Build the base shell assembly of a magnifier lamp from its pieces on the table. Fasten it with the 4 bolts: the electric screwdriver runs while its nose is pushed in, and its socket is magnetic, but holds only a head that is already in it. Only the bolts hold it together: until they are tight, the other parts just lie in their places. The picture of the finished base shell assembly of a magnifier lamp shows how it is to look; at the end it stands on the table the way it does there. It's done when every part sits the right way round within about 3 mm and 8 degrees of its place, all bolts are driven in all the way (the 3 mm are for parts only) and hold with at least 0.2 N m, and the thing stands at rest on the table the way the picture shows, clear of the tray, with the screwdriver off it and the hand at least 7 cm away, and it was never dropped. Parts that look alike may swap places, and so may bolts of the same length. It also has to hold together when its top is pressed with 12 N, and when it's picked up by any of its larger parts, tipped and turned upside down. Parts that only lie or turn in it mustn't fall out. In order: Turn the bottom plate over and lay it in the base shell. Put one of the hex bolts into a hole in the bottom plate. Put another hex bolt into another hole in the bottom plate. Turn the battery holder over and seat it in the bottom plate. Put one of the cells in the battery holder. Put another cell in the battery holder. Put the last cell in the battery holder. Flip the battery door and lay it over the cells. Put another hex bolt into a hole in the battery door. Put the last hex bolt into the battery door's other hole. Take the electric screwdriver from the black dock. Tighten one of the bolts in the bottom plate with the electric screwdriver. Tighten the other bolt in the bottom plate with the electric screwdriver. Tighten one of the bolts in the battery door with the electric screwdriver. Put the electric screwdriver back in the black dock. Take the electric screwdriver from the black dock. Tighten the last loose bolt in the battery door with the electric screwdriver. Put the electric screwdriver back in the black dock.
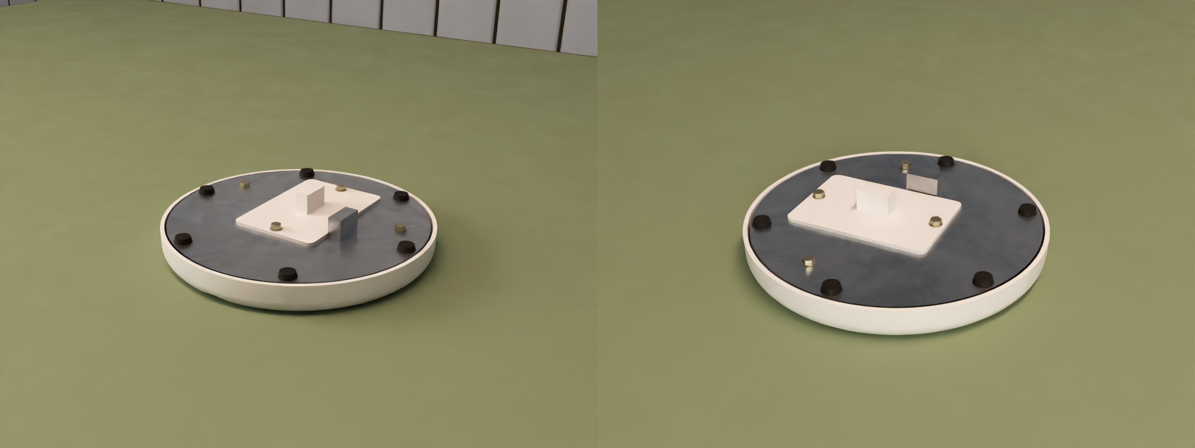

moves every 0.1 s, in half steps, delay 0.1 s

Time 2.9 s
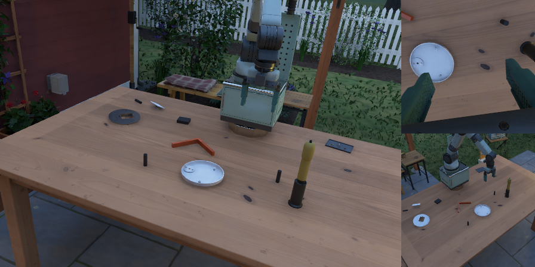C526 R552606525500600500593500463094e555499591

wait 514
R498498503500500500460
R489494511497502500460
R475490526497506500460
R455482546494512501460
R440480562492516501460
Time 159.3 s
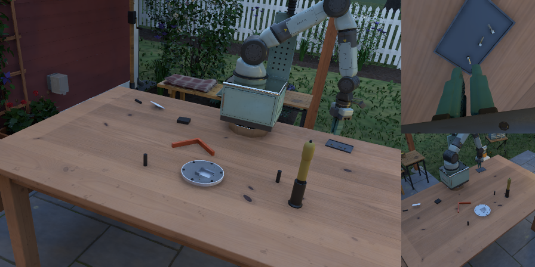C526 R659660602500600500526500403012e632526620

hold
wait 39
R502512501500500503500
R508526503499498504500
R512542507497496508500
R514554508497494510500
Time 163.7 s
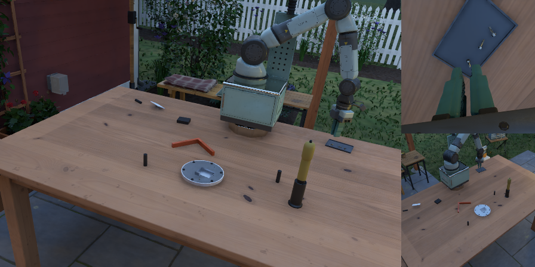C526 R661664603497600499527500404012e636531622

R511552506
R506540499500498503500
R502522497
hold
R500500500498500499500
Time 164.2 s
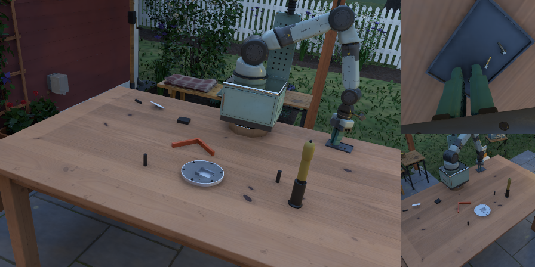C526 R662673603493600499529501404012e641539622

hold
hold
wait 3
R500504500
R500506500
R502508501
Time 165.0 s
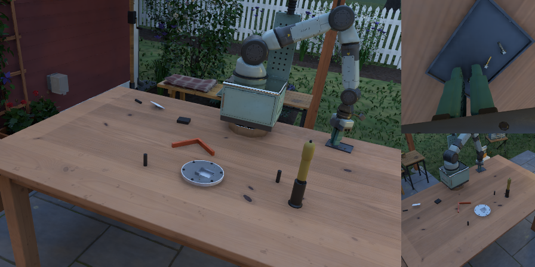C526 R662673603493600498529500404012e641539623

R503508500
R502508501
R500500500
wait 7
R500500500500500500488
hold
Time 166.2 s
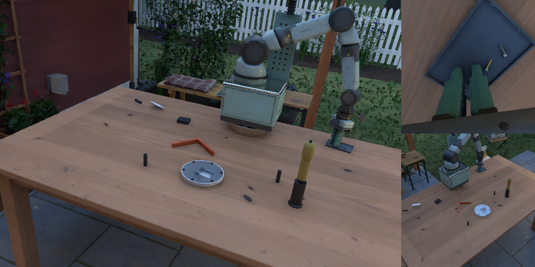C526 R662674603493600498529500404012e642540623

hold
hold
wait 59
R500496500
R500484500
R497468500500498503500
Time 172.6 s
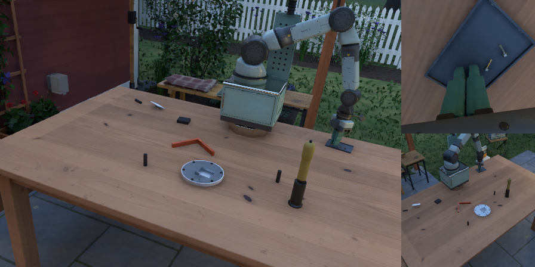C526 R662674603493600498529500404006e641539623

R483450492501488506500
R465440480500476510500e470450497
R437442467501458518500
R413454456503444525500
R399464447507436530500
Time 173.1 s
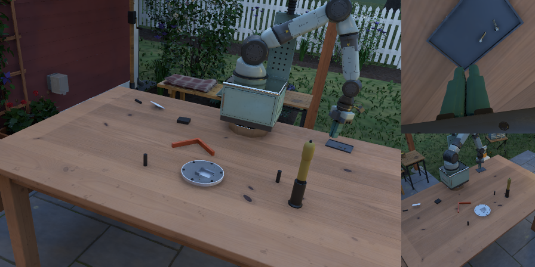C526 R653661598485599496550504413006e634528622

R394474444508436532500
R394484444511438531500
R393490443514438531500
R391492441517440533500
R393494443520442533500
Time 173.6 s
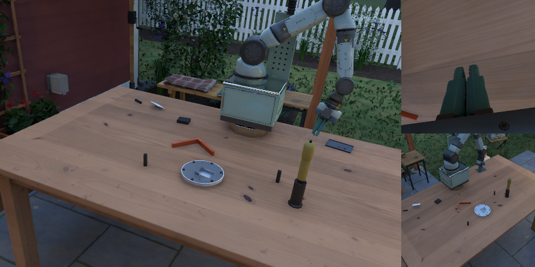C526 R625655584462592490584530456006e630525613

R396496445523442533500
R399496445524444534500
R398496446526448535500
R390496446530448536500
R393496448533450536500
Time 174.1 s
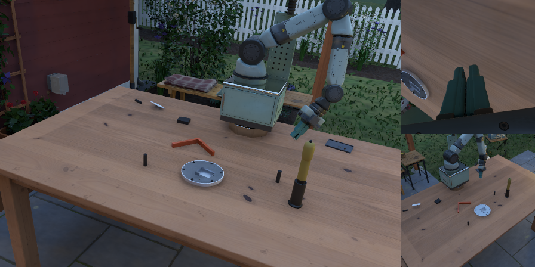C526 R597654569442580485580560510006e629530601

R392494447535452537500
R396494448536454535500
R399494447539456535500
R398494446542458537500
R397494443542460537500
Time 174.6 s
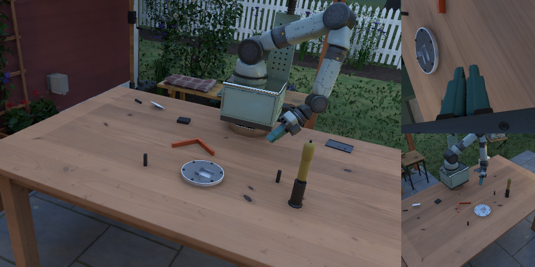C526 R569652555425564482543568560006e628539588

R400494443542464537500
R396494445545466540500
R396496448548468539500
R399502447549470538500
R399510447551474539500
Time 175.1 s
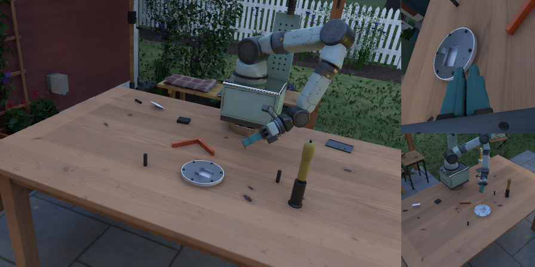C526 R542651541412543479498542591006e622555572

R405518450549476538500
R417536456543482533500
R439548468532486524500
R466548482519492515500
R489538491
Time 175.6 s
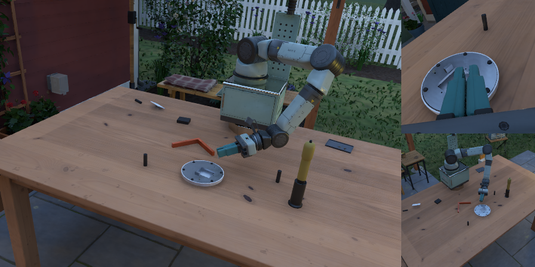C526 R521659530406525477476501597006e614576561

R500522497
R503508500
hold
hold
R500500500
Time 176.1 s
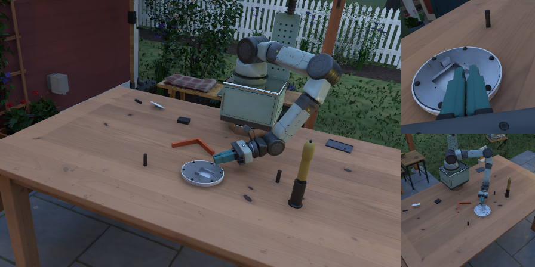C526 R521663529406525476476500597006e614578560

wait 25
R500502500
R500506500
R500508497
R500508497
R501508498
R500508500
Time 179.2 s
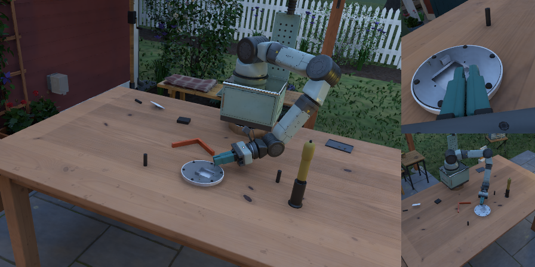C526 R520665529406525476476500597006e614580560

R500506500
R500508500
R500498500
hold
hold
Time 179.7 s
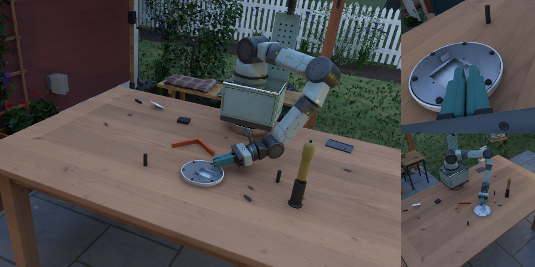C526 R521665529406525476476500597006e613580560

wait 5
R500498500
R500496500
R500494500
R498498499
hold
